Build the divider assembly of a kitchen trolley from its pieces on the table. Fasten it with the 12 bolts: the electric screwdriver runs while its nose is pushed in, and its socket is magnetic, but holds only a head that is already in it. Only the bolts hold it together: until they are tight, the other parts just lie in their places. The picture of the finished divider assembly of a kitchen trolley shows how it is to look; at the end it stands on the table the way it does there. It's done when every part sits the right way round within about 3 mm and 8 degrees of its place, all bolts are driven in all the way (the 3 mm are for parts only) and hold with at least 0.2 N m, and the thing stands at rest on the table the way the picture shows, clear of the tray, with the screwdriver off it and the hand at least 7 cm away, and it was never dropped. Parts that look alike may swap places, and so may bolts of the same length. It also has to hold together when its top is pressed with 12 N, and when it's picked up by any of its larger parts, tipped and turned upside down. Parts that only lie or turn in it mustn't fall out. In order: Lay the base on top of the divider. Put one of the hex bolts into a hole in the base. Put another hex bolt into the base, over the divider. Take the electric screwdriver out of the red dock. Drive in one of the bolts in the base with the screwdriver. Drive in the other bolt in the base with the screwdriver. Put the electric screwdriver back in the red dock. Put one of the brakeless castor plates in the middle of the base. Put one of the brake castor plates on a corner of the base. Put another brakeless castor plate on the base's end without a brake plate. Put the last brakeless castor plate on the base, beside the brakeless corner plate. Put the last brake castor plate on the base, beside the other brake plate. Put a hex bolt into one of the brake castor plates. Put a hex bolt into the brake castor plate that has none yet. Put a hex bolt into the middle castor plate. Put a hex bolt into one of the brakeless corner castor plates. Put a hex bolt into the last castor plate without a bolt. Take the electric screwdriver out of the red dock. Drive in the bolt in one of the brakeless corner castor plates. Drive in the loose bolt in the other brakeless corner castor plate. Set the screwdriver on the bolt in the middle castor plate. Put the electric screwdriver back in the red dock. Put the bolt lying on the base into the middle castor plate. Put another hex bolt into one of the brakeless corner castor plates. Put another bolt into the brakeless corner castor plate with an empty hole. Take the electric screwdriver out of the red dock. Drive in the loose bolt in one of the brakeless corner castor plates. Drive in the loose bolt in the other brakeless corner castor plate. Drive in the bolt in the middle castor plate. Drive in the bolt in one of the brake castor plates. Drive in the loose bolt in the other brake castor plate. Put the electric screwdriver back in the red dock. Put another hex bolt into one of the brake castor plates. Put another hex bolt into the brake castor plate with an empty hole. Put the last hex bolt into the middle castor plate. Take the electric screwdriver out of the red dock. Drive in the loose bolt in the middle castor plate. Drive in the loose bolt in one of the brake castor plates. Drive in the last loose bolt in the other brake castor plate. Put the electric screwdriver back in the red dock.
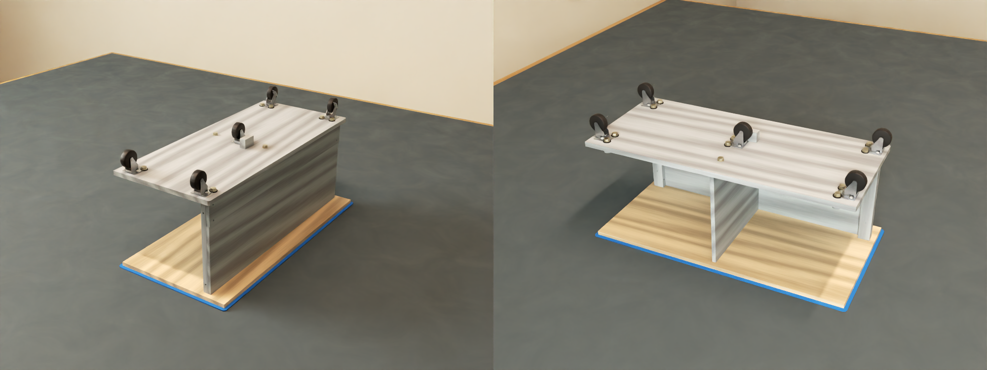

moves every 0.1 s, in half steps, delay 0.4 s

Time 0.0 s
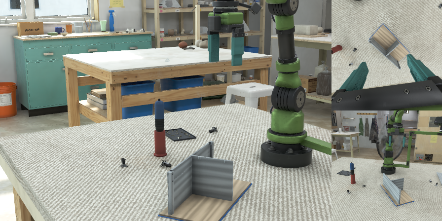C513 R540539566500600500549500413094e591500622

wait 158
R499498498498506504500
R497500499496514509500
R497512502498522513500
R495532503501530513460
R493562504504538516460
R489588504506542515460
R485598497506544515500
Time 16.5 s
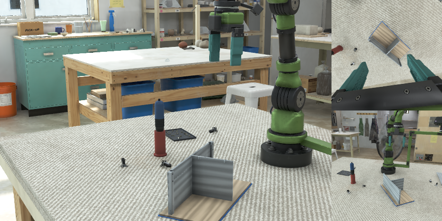C513 R540539566496600498542500409094e592500623

R481596488502544515460
R477586476496544516464
R472574468491544517500
R474570467490542515500
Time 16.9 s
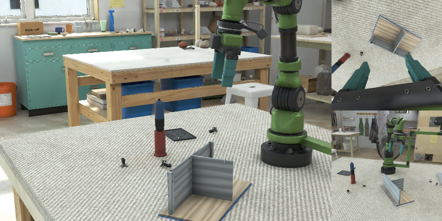C513 R538555567485599505513507401079e595500625

R480570472492538514500
R485564481494532510500
R491554489499524505500
R494540494501518502500
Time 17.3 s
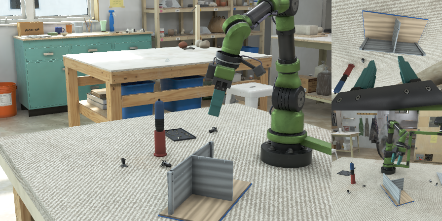C513 R532573561476597509479504402046e591501619

R496528498500512500500
R499514498
hold
hold
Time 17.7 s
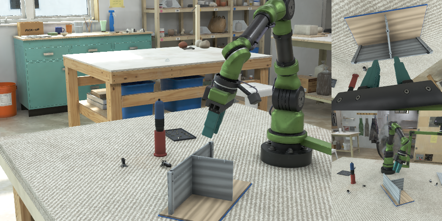C513 R529587558472595513458500409035e586504611

hold
hold
hold
hold
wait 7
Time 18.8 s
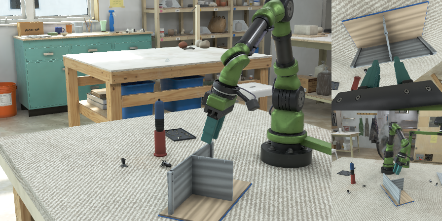C513 R529589557473595514455500411035e585505609

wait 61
R501500497500498500500
R507504484503490501500
R519510461507476500500
R537516435509458500500
R557522410512442500500
R582530389513428499500e491526448
R608536374515414498500
R634540368514406497500e499540434
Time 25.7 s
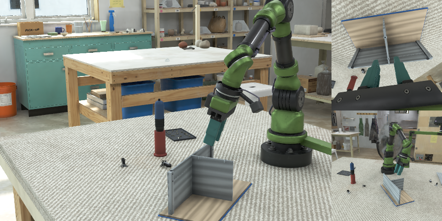C513 R531590553471595514463502407035e584506607

R666542368511398496500e503548429
R689540376509394495500e512554429
R709538390505394493500e521558428
R718532410503398489500e526562432
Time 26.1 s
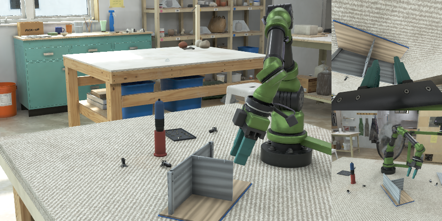C513 R548596530467594507516513402035e583511595

R718524431499404487500e531564438
R709516450495412487500e534564446
R691510467493422488500e533564453
R666506481494434485500e534560462
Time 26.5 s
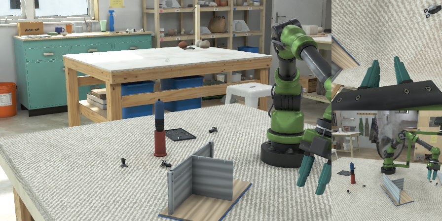C513 R589605502472595489581517444035e586523579

R639502490494446485500e530552471
R610502495493456488500e527544478
R581502497495468491500e521536484
R555500499496478493500
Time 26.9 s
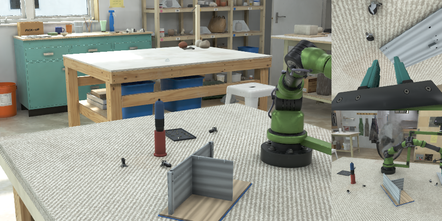C513 R634610490493597476599509507035e594538566

R530500499497488495500
R512500500
hold
hold
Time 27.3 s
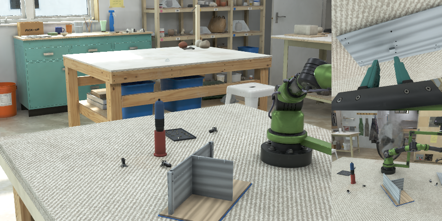C513 R659610489510596473592501540035e600548561

hold
hold
R500506500
R500516500
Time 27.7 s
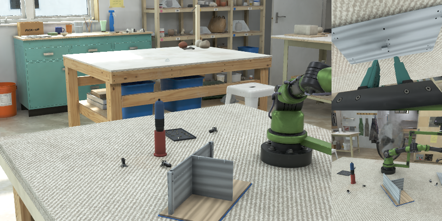C513 R663610489514595472589500545035e601549560

R500528500e496518493
R500536500
R500532500
R500522500
R500512500
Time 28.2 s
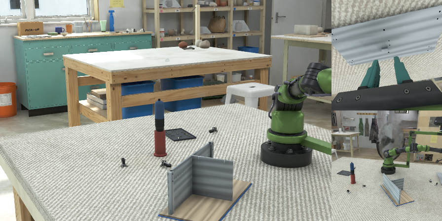C513 R663613489514595472589500545035e601550560

hold
hold
R500500500
hold
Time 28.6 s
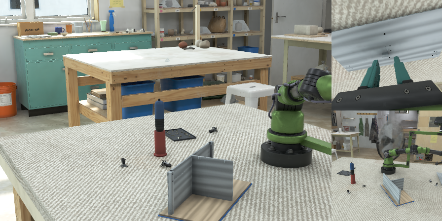C513 R663619489514595472589500545035e601553559

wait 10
R500502500
R497514499
R496526500
R497528502
R498524501
R498516501
R500510500
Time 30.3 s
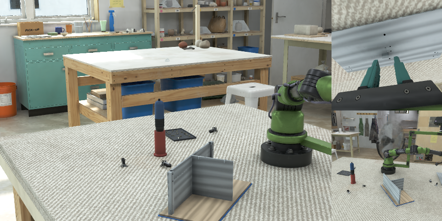C513 R663620489514595472589500545035e600554559

R500508500
hold
hold
R500500500500500500464
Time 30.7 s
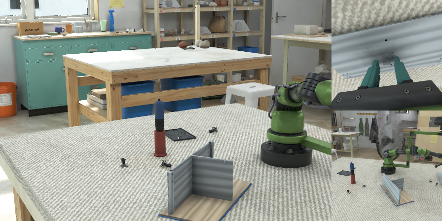C513 R662625489514595472589500545035e600556558

hold
hold
hold
hold
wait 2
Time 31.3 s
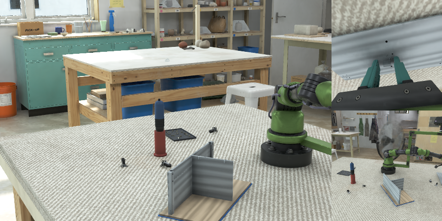C513 R662626489514595472589500545035e600556558

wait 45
R500498500
R502494499
R502484499
R500476500
R495466503500502500500
R489460504500506500500e488480507
